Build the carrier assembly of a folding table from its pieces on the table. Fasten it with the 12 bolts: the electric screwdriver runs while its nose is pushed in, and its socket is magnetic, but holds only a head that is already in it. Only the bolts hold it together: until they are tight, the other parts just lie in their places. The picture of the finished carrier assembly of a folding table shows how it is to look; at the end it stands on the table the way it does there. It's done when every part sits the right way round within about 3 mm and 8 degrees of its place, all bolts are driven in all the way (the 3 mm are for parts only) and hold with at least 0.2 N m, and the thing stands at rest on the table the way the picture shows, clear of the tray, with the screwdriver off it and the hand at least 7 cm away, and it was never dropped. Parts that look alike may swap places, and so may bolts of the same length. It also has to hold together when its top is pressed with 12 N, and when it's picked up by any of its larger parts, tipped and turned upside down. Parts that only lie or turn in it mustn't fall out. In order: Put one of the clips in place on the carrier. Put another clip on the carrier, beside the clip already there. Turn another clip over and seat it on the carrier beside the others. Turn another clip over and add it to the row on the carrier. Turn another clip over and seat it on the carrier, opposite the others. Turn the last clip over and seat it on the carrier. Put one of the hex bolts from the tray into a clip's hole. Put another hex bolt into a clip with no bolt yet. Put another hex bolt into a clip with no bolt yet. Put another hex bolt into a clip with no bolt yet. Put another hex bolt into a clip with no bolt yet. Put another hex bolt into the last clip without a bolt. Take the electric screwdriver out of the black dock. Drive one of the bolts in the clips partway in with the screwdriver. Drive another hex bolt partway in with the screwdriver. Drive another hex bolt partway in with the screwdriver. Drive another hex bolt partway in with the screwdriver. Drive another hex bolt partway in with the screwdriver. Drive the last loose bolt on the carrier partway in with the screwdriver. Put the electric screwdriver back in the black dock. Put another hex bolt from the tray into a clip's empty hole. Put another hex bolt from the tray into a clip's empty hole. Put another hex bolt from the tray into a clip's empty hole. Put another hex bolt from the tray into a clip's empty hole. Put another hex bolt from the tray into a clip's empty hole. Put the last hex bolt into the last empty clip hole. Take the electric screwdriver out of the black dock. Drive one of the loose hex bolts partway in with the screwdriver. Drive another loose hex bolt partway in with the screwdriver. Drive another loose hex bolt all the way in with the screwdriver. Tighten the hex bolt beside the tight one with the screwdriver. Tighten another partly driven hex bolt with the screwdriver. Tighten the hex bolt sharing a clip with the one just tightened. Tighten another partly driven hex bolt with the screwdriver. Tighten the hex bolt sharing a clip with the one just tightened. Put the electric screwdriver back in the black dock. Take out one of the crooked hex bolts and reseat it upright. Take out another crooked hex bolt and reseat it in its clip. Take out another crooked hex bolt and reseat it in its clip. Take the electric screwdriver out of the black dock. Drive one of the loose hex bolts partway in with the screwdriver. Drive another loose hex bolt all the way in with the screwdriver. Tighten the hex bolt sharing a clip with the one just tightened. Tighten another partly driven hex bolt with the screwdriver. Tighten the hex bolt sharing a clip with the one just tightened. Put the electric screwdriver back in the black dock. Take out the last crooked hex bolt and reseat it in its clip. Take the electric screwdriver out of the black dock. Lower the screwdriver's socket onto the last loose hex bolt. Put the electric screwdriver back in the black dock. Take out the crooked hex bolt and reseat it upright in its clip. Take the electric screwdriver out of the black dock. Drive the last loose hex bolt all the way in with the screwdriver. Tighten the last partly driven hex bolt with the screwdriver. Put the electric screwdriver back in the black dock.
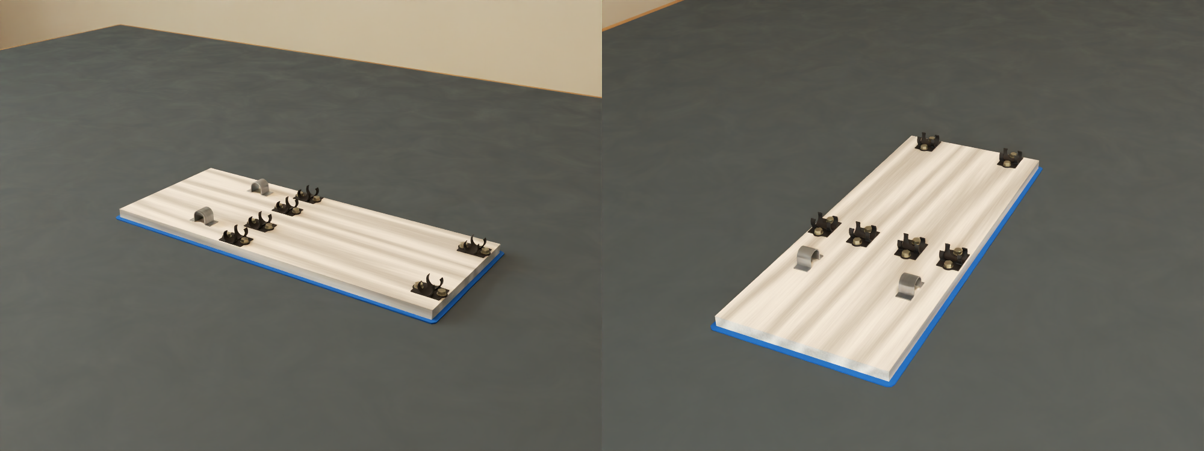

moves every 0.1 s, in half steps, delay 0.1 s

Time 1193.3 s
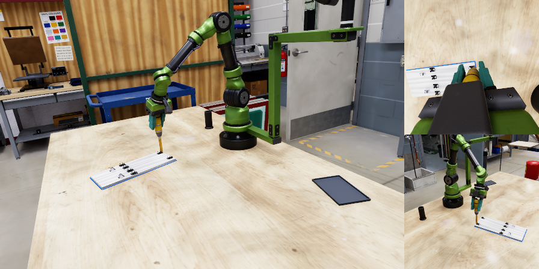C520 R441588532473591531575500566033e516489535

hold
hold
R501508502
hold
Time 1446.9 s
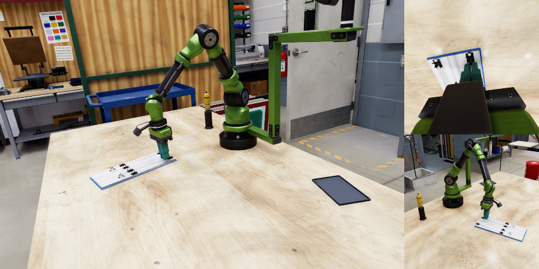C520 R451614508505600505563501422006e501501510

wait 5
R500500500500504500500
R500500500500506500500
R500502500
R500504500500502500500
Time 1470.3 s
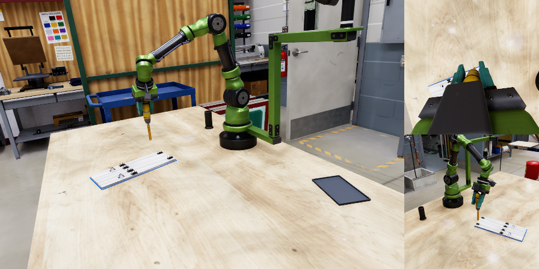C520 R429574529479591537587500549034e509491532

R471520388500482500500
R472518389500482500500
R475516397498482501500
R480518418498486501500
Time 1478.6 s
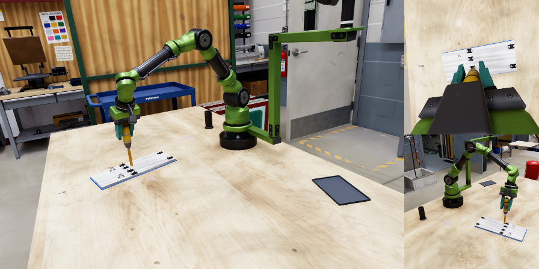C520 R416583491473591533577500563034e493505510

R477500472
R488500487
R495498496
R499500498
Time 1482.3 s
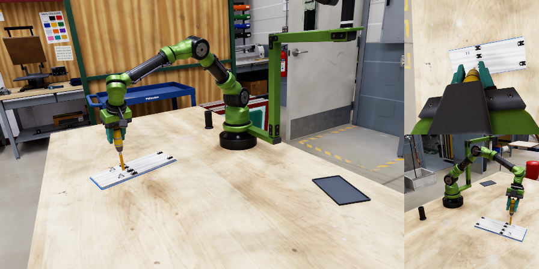C520 R412583487473590534577500563034e492509505

R502500503
R502500503
R502500503
R502500503
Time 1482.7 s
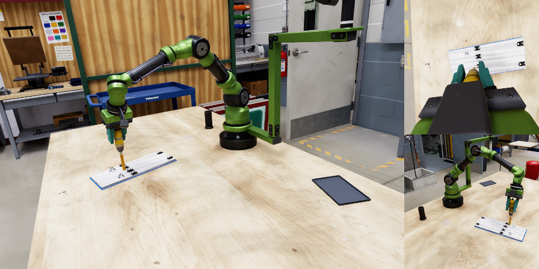C520 R412584487473590533577500563034e492509506

R504500505
R504500505
R502500503
R502500503
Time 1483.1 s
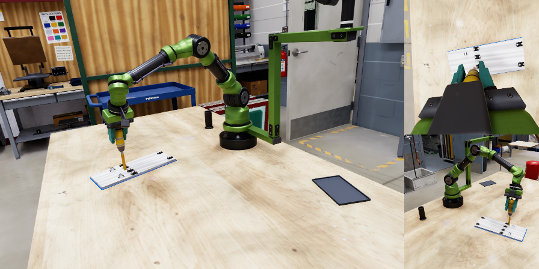C520 R413584488473590533577500563034e493508506

R502500503
R502500503
R502500503
R502500503
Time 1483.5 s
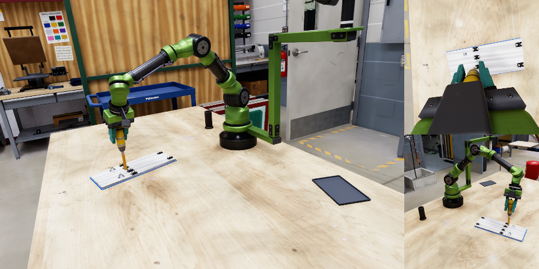C520 R413584489473590533577500563034e493508506

R502500503
R504500505
hold
R502500503
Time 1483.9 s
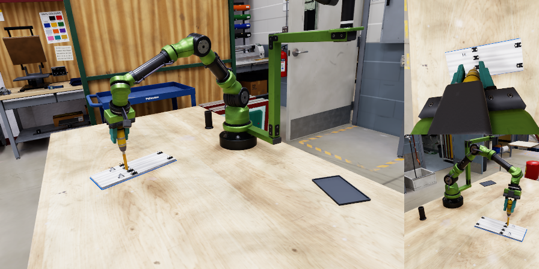C520 R414584490473590533577500563034e494507507

R502500503
R502500503
hold
R501500502
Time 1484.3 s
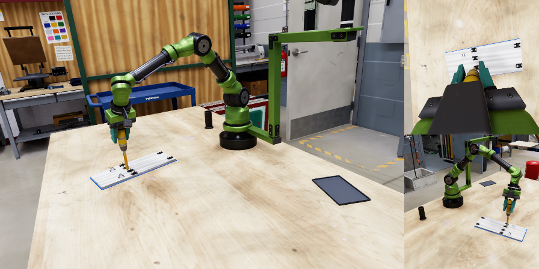C520 R414585491473590533577500563034e494507507

hold
hold
Re506504488
hold
hold
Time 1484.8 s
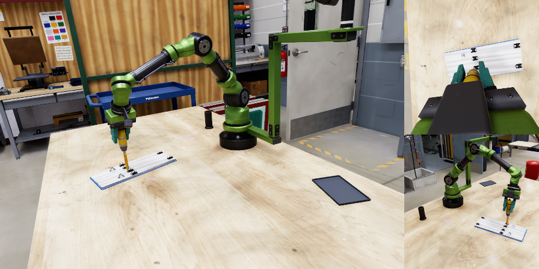C520 R414585491473590534577500564034e495507506

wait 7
R500500500
R500502500
R500506500
R500506500
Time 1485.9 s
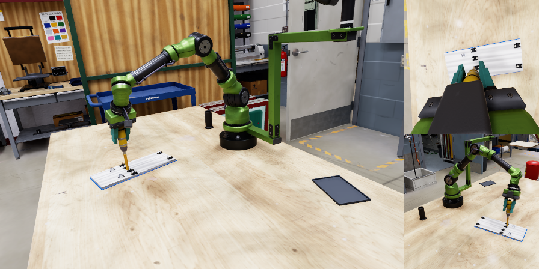C520 R414586491473590533577500563034e495507506

R500506500
hold
hold
hold
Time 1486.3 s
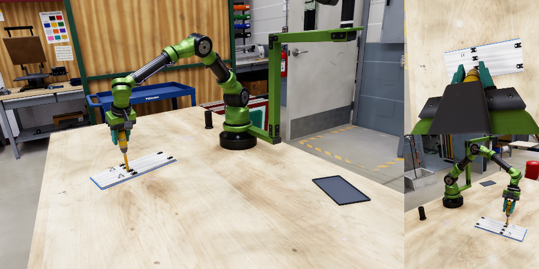C520 R414586491473590534577500563034e495507505

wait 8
R500502500
R500506500
R500508500
R500510500
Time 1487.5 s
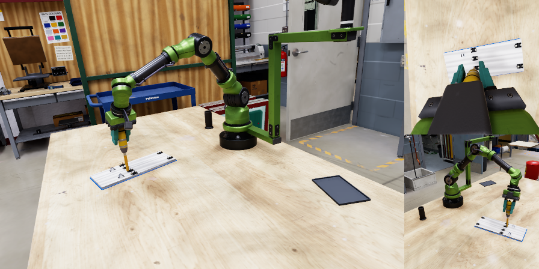C520 R414587491473590534577500563034e494507505

R500510500
hold
hold
hold
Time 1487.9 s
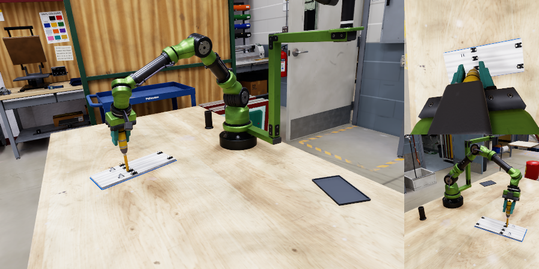C520 R414587491473590534577500563034e494508505

hold
hold
hold
hold
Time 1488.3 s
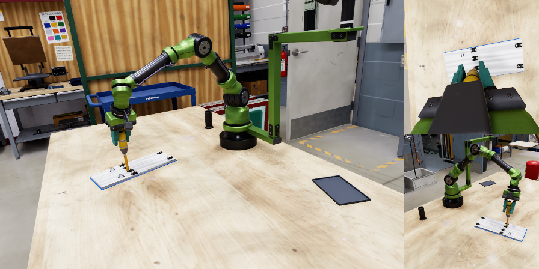C520 R414587491473590534577500563034e494508505

hold
hold
hold
R500504500
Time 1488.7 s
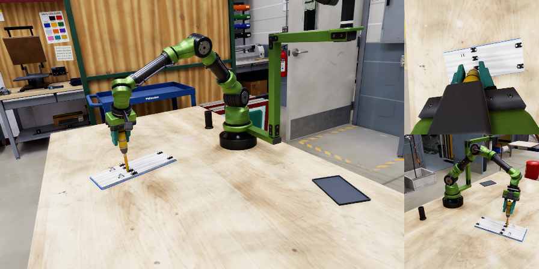C520 R414587491473590534577500563034e494508505

R500500500
R500498500
hold
R500500500
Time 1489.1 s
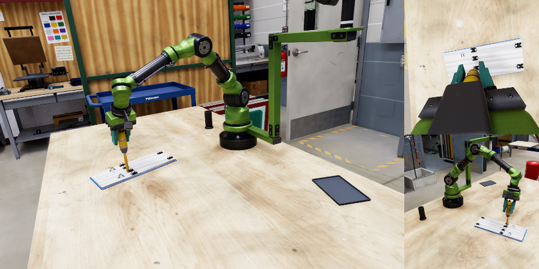C520 R414587491473590534577500563034e494507505

hold
hold
hold
Re507504490
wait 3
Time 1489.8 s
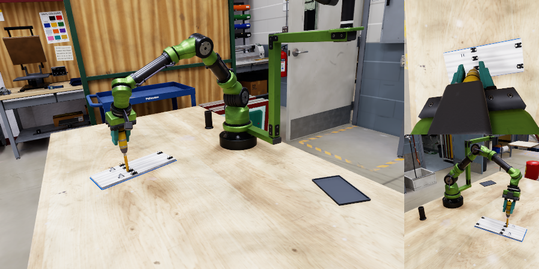C520 R414587491473590534577500563034e495508504

hold
hold
hold
hold
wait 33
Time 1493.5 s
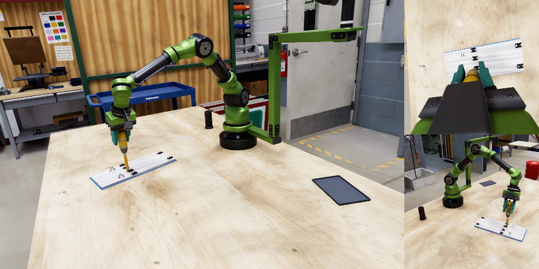C520 R414587491473590534577500563034e495508504

R500500497502500499500
R498500494506500498500
R496500491509500496500
R496500488514502495500
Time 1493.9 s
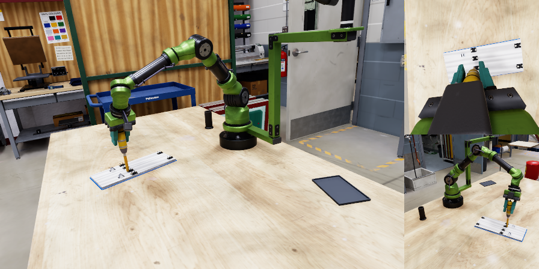C520 R414587490474589537577496563034e494510502

R494500485515502494500
R494502482520500493500
R493502480520500493500
R493504480520500493500
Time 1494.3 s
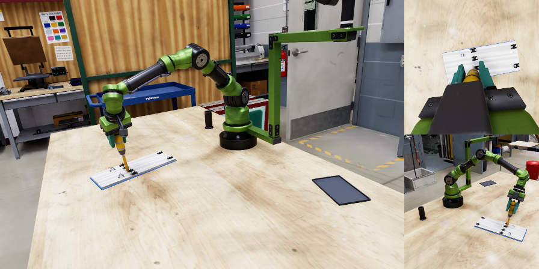C520 R412587486479585549577484561034e490519495

R492506481520500493500
R492506481520500493500
R492508481520498493500
R493510483517498493500
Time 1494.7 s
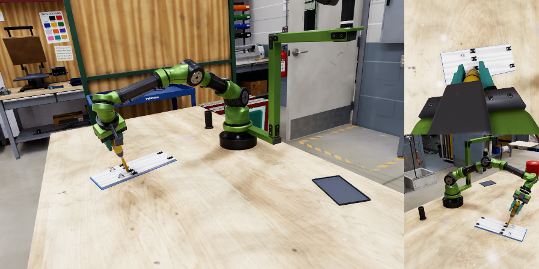C520 R411587481483577561576470558034e484533490

R492510486514498495500
R495508489509498496500
R497506492506498498500
R498504497
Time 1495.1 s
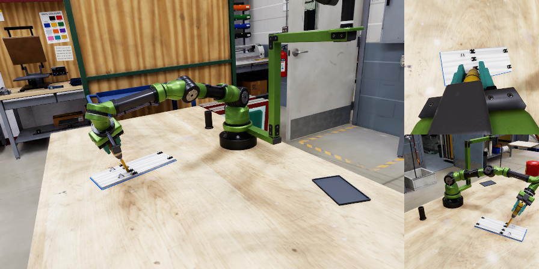C520 R410588479485573567574463556034e481543488

R497498500
R498490501
R498482501
R500478500
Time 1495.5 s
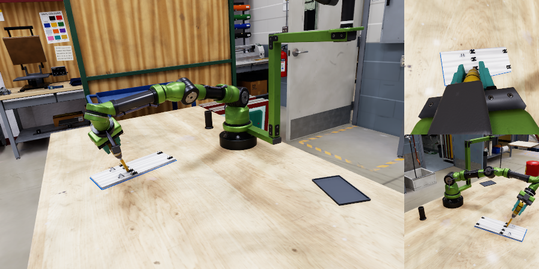C520 R410586479485573567574463556034e480544488

R500482500498502501500
R506486501491502504500
R510490503485502506500
R516492501476500508500
